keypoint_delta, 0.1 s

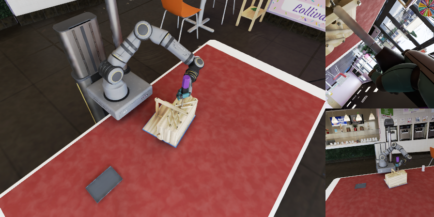R 68 680 605, -88 12 -46, 47 9 -88, 0, tips 30 55 86, 16 29 61, 4 28 61. Base. Camera 946, 1 79 61, 100 -1 0

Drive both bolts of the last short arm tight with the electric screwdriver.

R502502498500498499500498499t498506497i502508482m500510487 B500500500
